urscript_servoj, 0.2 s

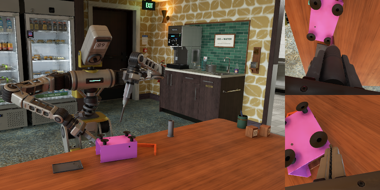R joints 82 66 -107 115 -78 21 -27, 438 -142 905, 35 70 -62, 87 -49 -6, 2. L joints 101 28 -75 90 -73 94 149, 450 47 1125, 2 -29 -96, 99 -12 6, 32. Torso joints 409. Base. Camera 1692 -629 1411, -83 52 -20, 53 85 2
servoj([1.4293, 1.1595, -1.8590, 2.0142, -1.3612, 0.3671, -0.4757]) # right
rq_move(251) # right
servoj([1.7700, 0.4876, -1.3071, 1.5702, -1.2788, 1.6443, 2.6036]) # left
rq_move(181) # left
set_torso([0.409])
set_base([0.000, 0.000, 0.0000])

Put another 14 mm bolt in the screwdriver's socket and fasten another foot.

servoj([1.3413, 1.0732, -1.7701, 1.9913, -1.2588, 0.3016, -0.6536]) # right
rq_move(255) # right
servoj([1.7704, 0.4884, -1.3062, 1.5708, -1.2781, 1.6441, 2.6041]) # left
rq_move(204) # left
